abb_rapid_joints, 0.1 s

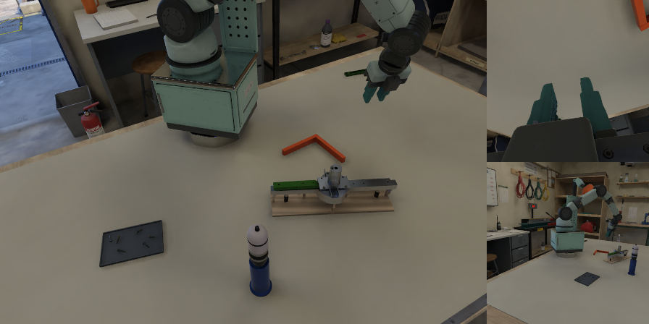R joints -83 50 8 88 17 53 52, -61 480 160, -34 -16 -93, 43 -90 0, 30. Camera 799 422 670, -68 -28 -68, -32 94 -7
MoveAbsJ [-82.9,50.5,8.4,88.5,16.6,52.8,52.0], vmax, fine, tool0;
g_MoveTo 29.8;

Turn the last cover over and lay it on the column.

MoveAbsJ [-85.5,50.1,10.0,90.9,23.8,47.3,61.0], vmax, fine, tool0;
